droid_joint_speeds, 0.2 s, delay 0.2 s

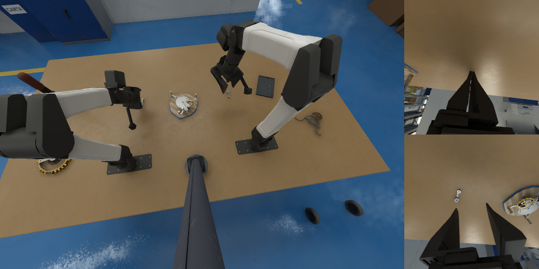R joints 20 1 105 62 88 -8, 326 -203 111, 18 10 -98, -48 88 0, 60. L joints 8 -10 143 11 87 -5, 356 253 14, 56 -14 -82, 24 97 0, 3. Camera -103 -9 621, 38 -6 -92, -15 -99 0

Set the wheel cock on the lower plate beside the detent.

[0.00, 0.00, 0.00, 0.00, 0.00, 0.00, 0.20, 0.01, -0.03, -0.18, 0.29, 0.00, 0.03, 1.00]
